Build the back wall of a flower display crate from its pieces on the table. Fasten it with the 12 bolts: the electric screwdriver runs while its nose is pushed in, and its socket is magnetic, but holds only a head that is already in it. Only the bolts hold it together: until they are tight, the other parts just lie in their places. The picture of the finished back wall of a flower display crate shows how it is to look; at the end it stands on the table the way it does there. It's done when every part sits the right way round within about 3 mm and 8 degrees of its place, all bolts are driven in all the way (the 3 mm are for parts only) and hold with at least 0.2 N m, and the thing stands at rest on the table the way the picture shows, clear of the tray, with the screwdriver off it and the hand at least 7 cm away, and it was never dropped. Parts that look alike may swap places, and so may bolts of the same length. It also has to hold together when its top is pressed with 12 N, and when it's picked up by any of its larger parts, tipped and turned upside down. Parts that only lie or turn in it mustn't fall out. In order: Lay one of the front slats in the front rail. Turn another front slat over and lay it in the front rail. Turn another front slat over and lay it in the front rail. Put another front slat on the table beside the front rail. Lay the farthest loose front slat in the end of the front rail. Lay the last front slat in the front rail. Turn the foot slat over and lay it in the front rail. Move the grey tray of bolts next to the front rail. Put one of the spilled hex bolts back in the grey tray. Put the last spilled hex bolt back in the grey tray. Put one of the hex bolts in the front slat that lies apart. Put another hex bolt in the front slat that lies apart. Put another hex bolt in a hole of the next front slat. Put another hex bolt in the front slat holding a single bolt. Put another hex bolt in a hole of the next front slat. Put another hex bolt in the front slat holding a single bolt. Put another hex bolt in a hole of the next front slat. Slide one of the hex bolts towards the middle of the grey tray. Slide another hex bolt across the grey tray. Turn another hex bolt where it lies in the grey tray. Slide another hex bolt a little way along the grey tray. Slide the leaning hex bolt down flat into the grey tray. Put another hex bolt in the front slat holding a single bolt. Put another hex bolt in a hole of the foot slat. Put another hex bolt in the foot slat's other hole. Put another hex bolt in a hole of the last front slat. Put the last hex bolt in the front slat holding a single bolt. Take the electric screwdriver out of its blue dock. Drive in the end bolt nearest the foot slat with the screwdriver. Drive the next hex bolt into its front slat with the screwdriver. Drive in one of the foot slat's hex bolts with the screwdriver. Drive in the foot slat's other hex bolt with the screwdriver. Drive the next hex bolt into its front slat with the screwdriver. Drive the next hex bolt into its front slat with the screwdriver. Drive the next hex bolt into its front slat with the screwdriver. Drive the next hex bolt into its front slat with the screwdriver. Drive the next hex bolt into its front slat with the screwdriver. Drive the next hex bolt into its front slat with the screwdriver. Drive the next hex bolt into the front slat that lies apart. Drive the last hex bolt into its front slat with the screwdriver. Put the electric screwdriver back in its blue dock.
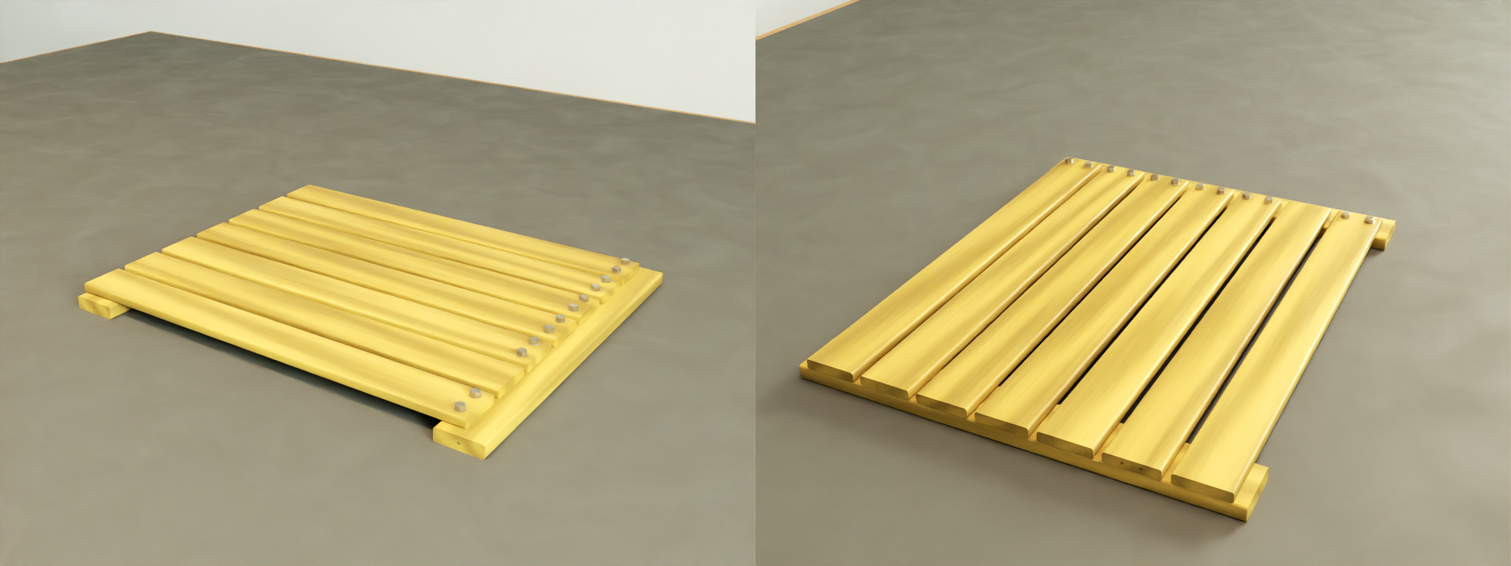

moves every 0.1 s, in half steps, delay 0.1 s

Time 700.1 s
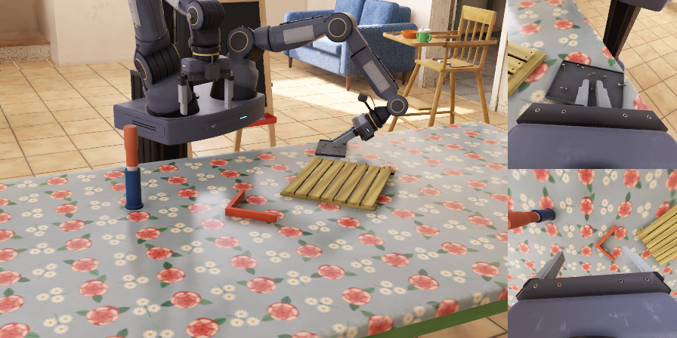C521 R473609636501600500587500549110e423522690 L570668752418557504504499600013e572576776

L499506502500500500489
L499506502
L497506500
L499498502
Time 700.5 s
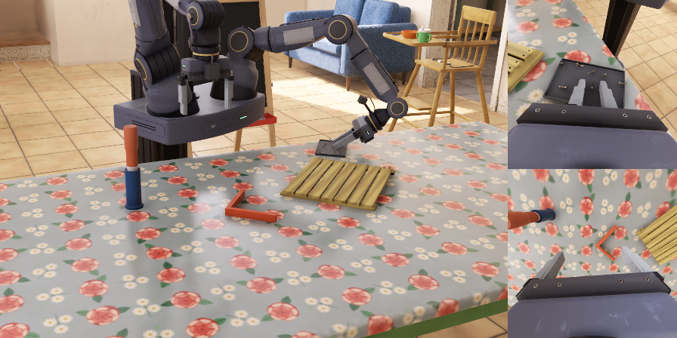C521 R473609636501600500587500549110e423522690 L570669752418557505505499600027e572578776

hold
hold
hold
hold
hold
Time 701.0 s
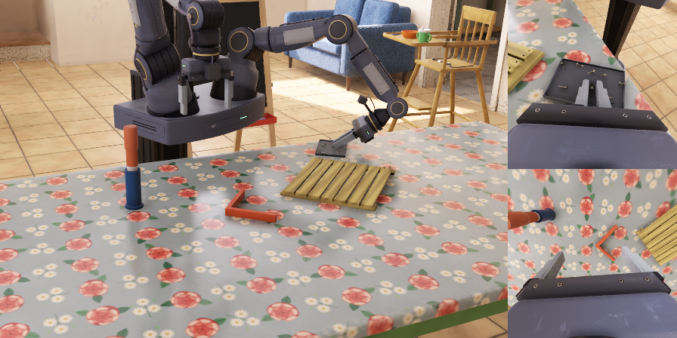C521 R473609636501600500587500549110e423522690 L570669752418557504505499600013e572578776

hold
hold
L499500502500500500487
hold
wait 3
